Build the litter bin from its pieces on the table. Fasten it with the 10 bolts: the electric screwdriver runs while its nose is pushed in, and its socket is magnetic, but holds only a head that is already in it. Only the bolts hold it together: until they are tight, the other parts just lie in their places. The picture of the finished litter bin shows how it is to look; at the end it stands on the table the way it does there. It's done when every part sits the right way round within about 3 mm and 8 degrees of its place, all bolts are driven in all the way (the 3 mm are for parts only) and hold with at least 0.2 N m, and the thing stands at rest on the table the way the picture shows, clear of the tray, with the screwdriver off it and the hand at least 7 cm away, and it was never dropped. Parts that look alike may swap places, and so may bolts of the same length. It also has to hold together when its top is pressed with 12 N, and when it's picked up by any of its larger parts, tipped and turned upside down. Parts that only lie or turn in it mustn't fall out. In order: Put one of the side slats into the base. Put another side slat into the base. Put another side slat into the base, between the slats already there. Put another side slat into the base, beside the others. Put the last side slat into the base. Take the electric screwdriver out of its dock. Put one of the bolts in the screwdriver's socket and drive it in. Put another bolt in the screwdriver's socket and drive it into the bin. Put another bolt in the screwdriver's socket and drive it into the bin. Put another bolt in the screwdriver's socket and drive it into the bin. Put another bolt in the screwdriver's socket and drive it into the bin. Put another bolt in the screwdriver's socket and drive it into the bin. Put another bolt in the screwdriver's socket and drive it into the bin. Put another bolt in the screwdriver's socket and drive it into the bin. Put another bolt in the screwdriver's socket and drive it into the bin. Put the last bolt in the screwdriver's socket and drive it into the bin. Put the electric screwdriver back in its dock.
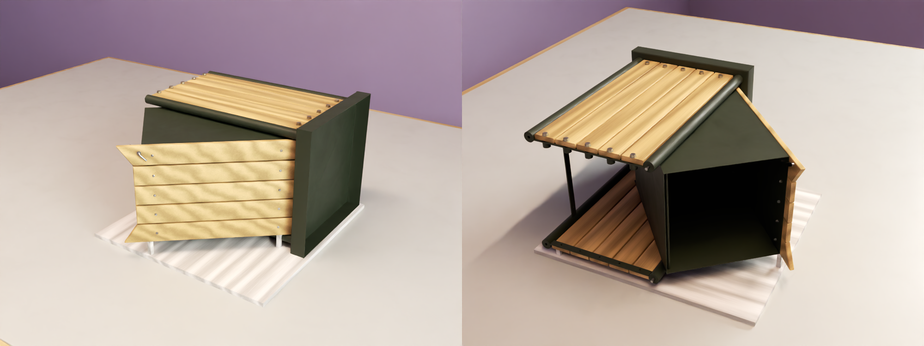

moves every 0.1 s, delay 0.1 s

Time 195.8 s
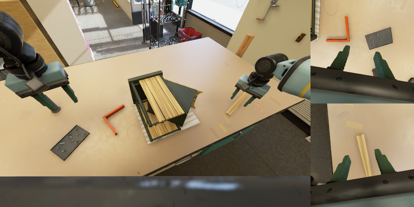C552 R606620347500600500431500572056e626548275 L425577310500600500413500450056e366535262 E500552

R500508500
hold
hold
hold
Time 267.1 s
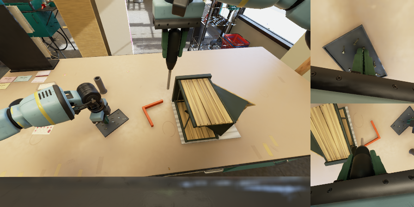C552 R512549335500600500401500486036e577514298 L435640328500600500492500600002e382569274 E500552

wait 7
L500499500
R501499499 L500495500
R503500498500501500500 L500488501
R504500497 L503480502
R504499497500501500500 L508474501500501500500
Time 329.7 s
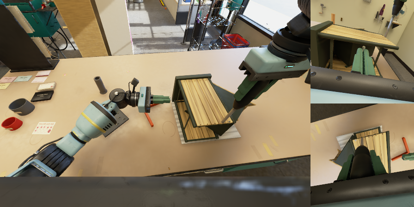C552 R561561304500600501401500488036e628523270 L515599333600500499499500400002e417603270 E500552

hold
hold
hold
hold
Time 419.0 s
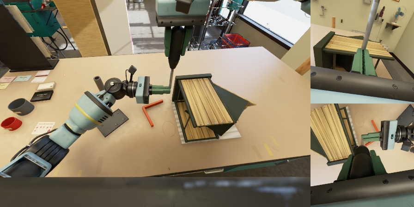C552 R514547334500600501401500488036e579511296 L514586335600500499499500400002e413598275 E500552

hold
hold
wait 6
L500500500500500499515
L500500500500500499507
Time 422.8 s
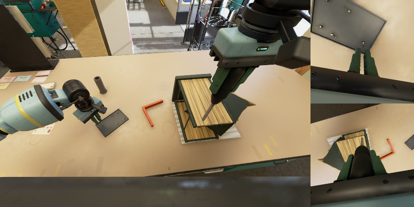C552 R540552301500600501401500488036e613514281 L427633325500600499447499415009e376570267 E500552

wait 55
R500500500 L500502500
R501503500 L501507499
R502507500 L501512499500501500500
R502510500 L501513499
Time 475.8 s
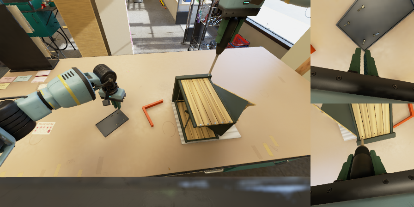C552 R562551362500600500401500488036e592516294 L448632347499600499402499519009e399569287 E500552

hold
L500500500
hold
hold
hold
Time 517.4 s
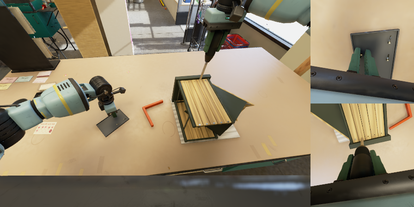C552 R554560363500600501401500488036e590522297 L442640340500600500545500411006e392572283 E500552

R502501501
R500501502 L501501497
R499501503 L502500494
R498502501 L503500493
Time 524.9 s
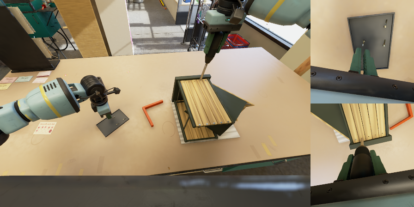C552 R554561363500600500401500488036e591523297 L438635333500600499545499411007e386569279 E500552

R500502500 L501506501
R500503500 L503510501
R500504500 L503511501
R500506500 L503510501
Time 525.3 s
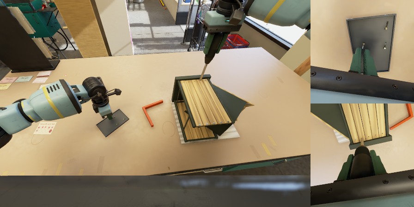C552 R554562363500600501401500488036e591523297 L439638334500600499545499411007e387570279 E500552

L502508501
L501505500
R500504500
L500500500500500500493
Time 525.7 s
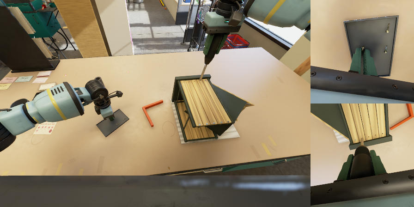C552 R554562363500600501401500488036e591523297 L439641334500600499545499411007e388572279 E500552

hold
hold
L500500501
L500497501
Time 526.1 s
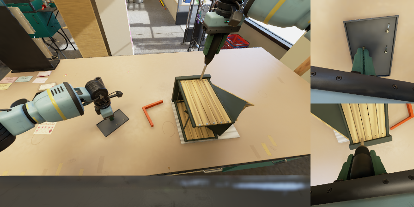C552 R554562363500600501401500488036e591523297 L439641334500600499545499411002e388572279 E500552

L500491500
R501504500 L502483500
L506476500
L514473500500502494500
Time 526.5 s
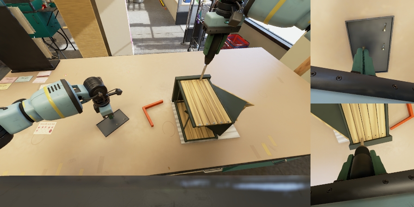C552 R554562363500600501401500488036e592523297 L440634334500600500545500411002e387569280 E500552

R500505501 L527474500500506482500
L537476501501508472500
R500504500 L544478501502509467500
L549480501504509466500
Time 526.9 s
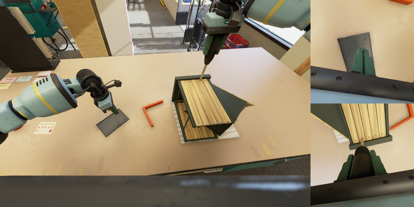C552 R554563363500600501401500488036e591524297 L452625334529596499535489407002e385569278 E500552

L551480501505509466500
L552479500505509465500
L551477499506508465500
L550476499508506466500
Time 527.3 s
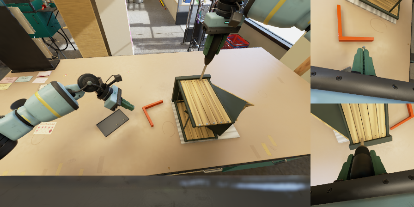C552 R554562363500600501401500488036e592524297 L475616334572569498514483402002e387577275 E500552

L549476499509504466500
R501504500 L548477499509503465500
R501505500 L547478501509503465500
L545482501508501471500
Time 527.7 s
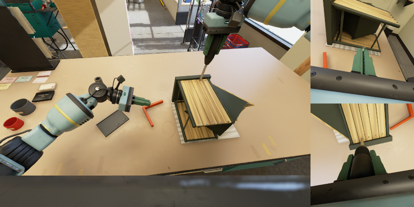C552 R554563363500600501401500488036e592524297 L498604334598518498499495400002e402596271 E500552

L543488500505500481500
R500504500 L536492499502500491500
L525496498501500497500
L513498499
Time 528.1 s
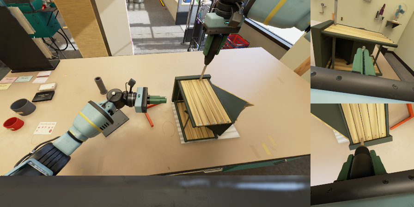C552 R554563363500600501401500488036e592524297 L513600334600500499499500400002e414602270 E500552

L505500500
hold
hold
R500505500
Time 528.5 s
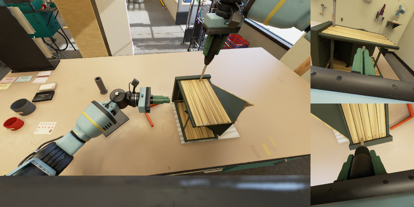C552 R554563363500600501401500488036e592524297 L515600334600500499499500400002e416603271 E500552

hold
hold
hold
hold
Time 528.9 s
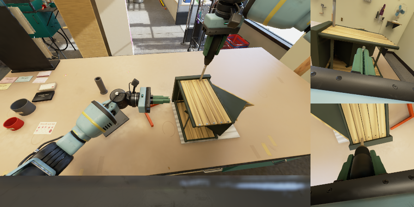C552 R554563363500600501401500488036e592524297 L515600334600500499499500400002e416603271 E500552

hold
hold
R500505500
hold
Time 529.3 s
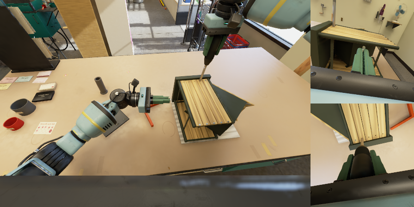C552 R554563363500600501401500488036e592524297 L515600334600500499499500400002e416603271 E500552

hold
R501504501
hold
R500505501
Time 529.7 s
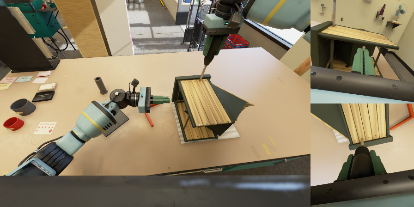C552 R554563363500600501401500488036e592524297 L515600334600500499499500400002e416603271 E500552

hold
hold
R501505500
hold
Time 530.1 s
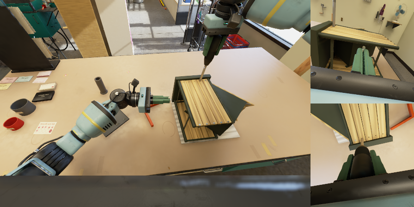C552 R554563363500600501401500488036e591524297 L515600334600500499499500400002e416603271 E500552

hold
R501504500
hold
hold
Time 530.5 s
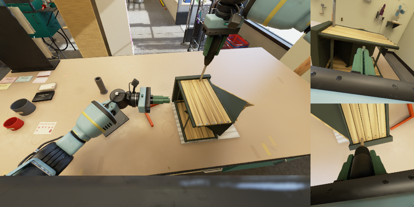C552 R554563363500600501401500488036e592524297 L515600334600500499499500400002e416603271 E500552

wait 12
R500501501
R500497500
R500494500
R500491500
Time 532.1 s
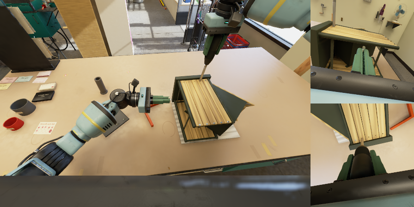C552 R554563363500600501401500488036e591524297 L515600333600500499499500400002e416603271 E500552

R499484499
R497481497
R491479493e496486498
R483479488
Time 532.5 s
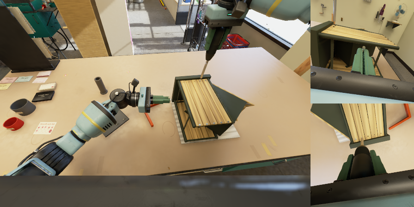C552 R553556362500600501401500488036e590521297 L515600334600500499499500400002e416603271 E500552

R472485479
R463494473
R459498472
R458499474e491496502
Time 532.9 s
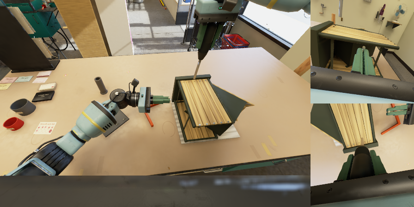C552 R540551353500600501401501488036e589517296 L515600334600500499499500400002e416603271 E500552

R459500475
R462500475
R466501476
R469498478e488495501
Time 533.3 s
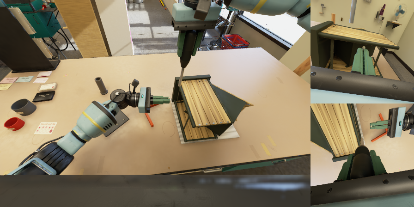C552 R523552342500600501401501488036e584517298 L515601334600500499499500400002e416603271 E500552

R477498484 Le497501502
R486498490e493497500
R494500495 Le498502501
R498496499
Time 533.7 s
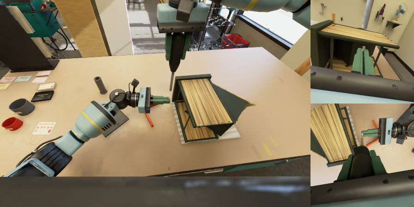C552 R514550334500600500401500488036e580513297 L515599332600500499499500400002e415602270 E500552

hold
hold
hold
hold
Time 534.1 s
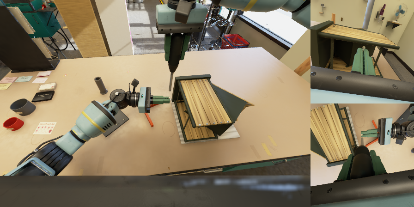C552 R514551335500600500401500488036e579514298 L515600333600500499499500400002e416602271 E500552

hold
hold
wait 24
L500497500500500500508
L500491501
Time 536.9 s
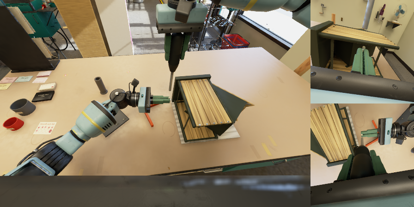C552 R514551335500600501401500488036e579514298 L515600333600500499499500400002e416602271 E500552

L501486503
L501483504
L501485503
L500489503
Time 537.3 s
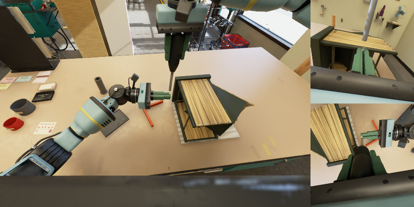C552 R514551335500600501401500488036e579514298 L515594335600500499499500400002e415600273 E500552

L500492502
L499493500
L499494499
L500493500500500499500
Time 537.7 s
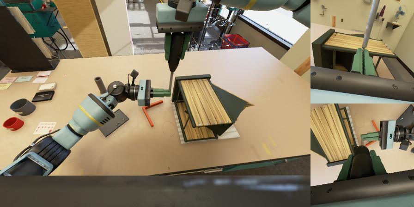C552 R514551335500600500401500488036e579513298 L515591335600501499499500400003e414598275 E500552

L500494500500500499508
hold
L500497500
L500497500
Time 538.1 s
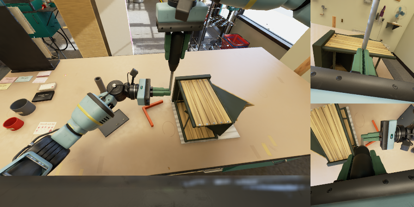C552 R514550335500600501401500488036e579513298 L515589335600501499499500400002e414598275 E500552

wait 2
L500497500
hold
L500497499
L500497499
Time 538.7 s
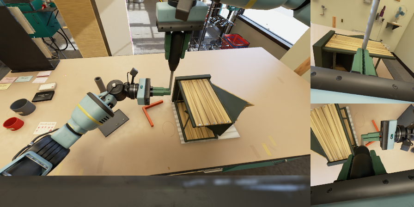C552 R514550335500600501401500488036e579513298 L515589335600501499499500400002e414598275 E500552

L500498499
L500500500
L500502500
hold
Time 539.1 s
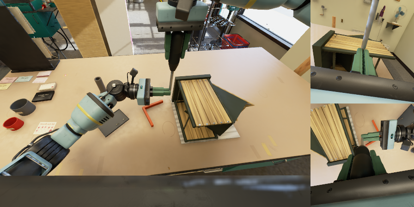C552 R514550335500600501401500488036e579513298 L515589335600501499499500400002e413598275 E500552

hold
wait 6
L500497500
L500496500
L500496500
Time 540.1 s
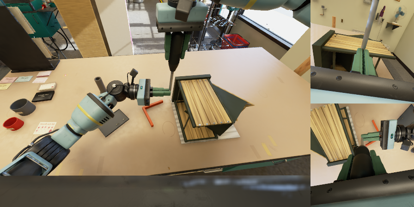C552 R514551335500600501401500488036e579513298 L515590335600501499499500400002e414598275 E500552

hold
L500497500
hold
L500497500
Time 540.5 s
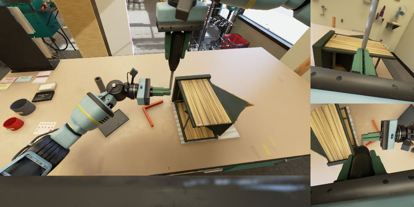C552 R514550335500600501401500488036e579513298 L515589335600501499499500400002e413598275 E500552

hold
L501497500
hold
L501497500
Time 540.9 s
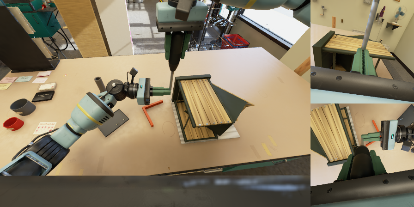C552 R514550335500600501401501488036e579513298 L515589335600501499499500400002e413598275 E500552

hold
L500499500
L500501500
L500502499
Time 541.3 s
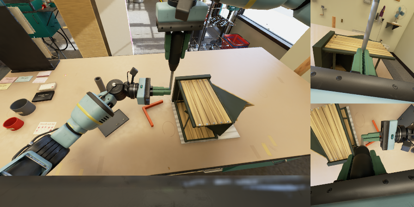C552 R514550335500600501401500488036e579513298 L515589335600501499499500400003e414598275 E500552

L500502499
L500501500
hold
hold
